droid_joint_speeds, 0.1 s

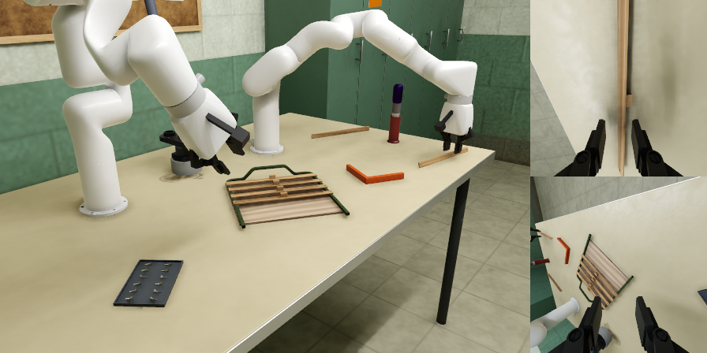R joints 7 -2 -14 124 37 68 -24, 501 -260 229, 0 58 -82, 0 -82 -58, 44. L joints -21 50 -16 74 15 58 -142, 617 681 46, -1 0 -100, -98 20 0, 34. Camera 1127 -812 512, -64 68 -37, 73 68 -2

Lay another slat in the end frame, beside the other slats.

[0.00, 0.00, 0.00, 0.00, 0.00, 0.00, 0.00, 0.51, -0.02, 0.07, 0.02, 0.00, 0.01, -0.08, -0.01, 0.62]
